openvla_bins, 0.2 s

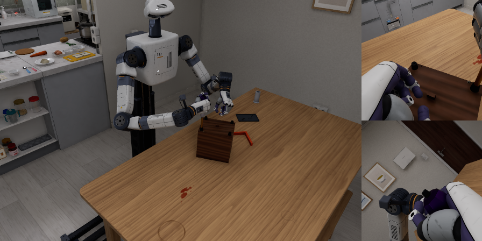R 124 -133 1548, 13 -55 83, 99 -2 -17, 0, tips 35 65 102, 19 38 68, 6 36 68, -9 31 65, -21 30 63. L 211 -34 1625, -45 86 24, -51 -47 73, 5, tips 18 -33 106, 18 -62 108, 7 -43 74, -10 -40 66, -21 -39 59. Base. Camera 1065, 2 -85 -53

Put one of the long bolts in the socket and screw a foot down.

127 129 128 128 128 128 0 128 128 128 128 128 128 128 128 128 128 128 128 128 128 128 135 127 138 129 131 127 13 128 128 128 128 128 128 128 128 128 128 128 128 128 128 128 128 128 128
